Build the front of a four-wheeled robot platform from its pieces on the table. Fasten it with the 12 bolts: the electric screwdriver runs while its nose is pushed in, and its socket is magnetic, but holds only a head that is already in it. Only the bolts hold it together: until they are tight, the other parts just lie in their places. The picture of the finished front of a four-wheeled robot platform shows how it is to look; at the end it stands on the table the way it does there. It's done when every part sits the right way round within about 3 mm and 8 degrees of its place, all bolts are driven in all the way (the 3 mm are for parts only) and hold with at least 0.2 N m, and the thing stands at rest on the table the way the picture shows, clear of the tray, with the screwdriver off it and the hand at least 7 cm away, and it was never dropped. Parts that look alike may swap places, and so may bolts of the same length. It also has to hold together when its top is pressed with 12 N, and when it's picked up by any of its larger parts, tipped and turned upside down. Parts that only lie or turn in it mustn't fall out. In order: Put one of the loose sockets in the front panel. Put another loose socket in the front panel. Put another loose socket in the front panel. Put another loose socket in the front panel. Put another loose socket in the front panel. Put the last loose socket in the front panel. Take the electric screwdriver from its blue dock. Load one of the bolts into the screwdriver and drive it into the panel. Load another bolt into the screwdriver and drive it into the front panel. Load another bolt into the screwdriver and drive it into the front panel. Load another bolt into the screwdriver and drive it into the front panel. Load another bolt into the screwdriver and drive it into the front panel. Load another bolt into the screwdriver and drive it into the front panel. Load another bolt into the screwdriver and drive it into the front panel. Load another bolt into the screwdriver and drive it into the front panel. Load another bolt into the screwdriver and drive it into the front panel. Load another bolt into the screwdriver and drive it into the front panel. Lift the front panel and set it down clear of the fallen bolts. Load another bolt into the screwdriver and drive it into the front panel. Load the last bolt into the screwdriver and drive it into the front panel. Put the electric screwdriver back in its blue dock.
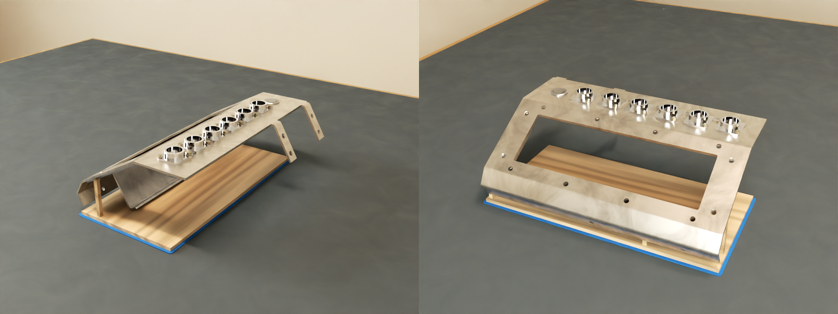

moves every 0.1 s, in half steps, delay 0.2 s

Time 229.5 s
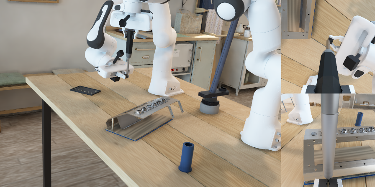C518 R493604634572521434433499426002e501493716 L493557634500600501404500529029e590500562

L499500501500422500500
L500500500501420501500
L500500500501420501500
L500496500501424501500
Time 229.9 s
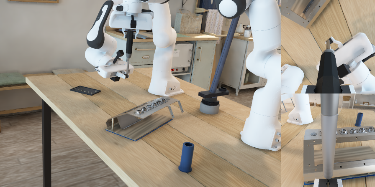C518 R493604634572521434433499426002e501493716 L493557634500600501402500479029e591499564

L499498501500452500500
L497500500500496500500
L499500499499516501500
hold
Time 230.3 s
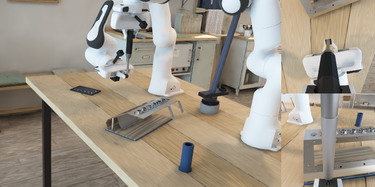C518 R493604634572521434433499426002e501493716 L493557634500600501420500440029e593497567

hold
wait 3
R501500501500500500514
R501500501500500500508
hold
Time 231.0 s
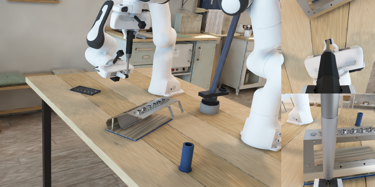C518 R493604634572521434433499426002e501493716 L493557634500600501416500446029e593497567

hold
hold
hold
hold
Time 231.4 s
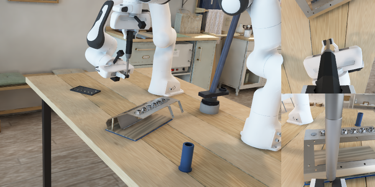C518 R493604634572521434433499426009e501493716 L493557634499600500416499446029e593497567

hold
hold
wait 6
R494500503 L501494501
R486500512 L500484503
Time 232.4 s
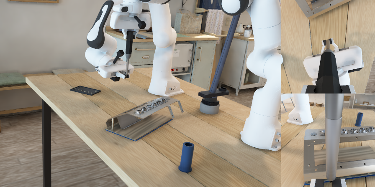C518 R493604634572521434433499426009e501493716 L493557634499600500416499446029e593497567

R470500527500500503500 L500470503
R454502542499500507500 L500456500
R440504553495494526500 L500464500
R433508561491486551500 L500490500
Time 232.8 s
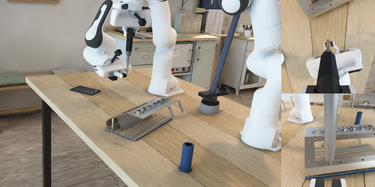C518 R489604638572522434433498426009e501493717 L493553634499600500416499446029e593497567

R432512565487478570500 L501512499
R432520568488470576500
R433522569490464578500 L500500500
R434520572493458578500
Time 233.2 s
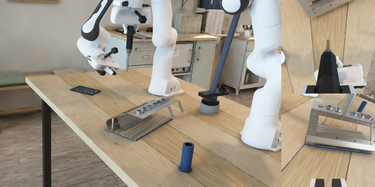C518 R475606651566544440448469420009e506490718 L493552634499600500416499446029e594497568

R435518576496454575500
R434520581500450571500
R435520582506444568500
R438522582508440565500
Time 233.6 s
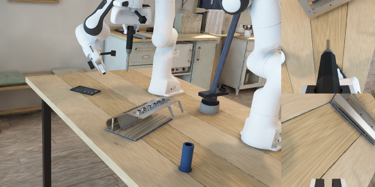C518 R461611667550574455499448414009e514487716 L493552634499600500416499446029e594497568

R440520580512438560500
R438520582518436557500
R442518580521436552500
R448518577522438544500
